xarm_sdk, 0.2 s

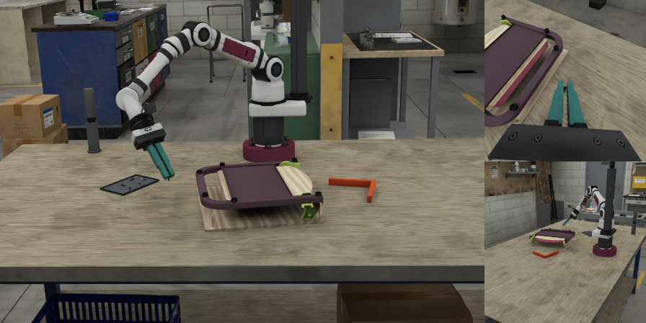R 480 -251 102, 53 48 -70, 57 -81 -13, 6. Camera 2108 45 635, -95 -6 -29, -5 100 -3
arm.set_servo_cartesian([480.1, -251.0, 102.3, -169.3, -44.5, 27.3])
arm.set_gripper_position(64)

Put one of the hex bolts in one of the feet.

arm.set_servo_cartesian([507.2, -215.7, 109.6, -168.7, -54.4, 29.9])
arm.set_gripper_position(0)
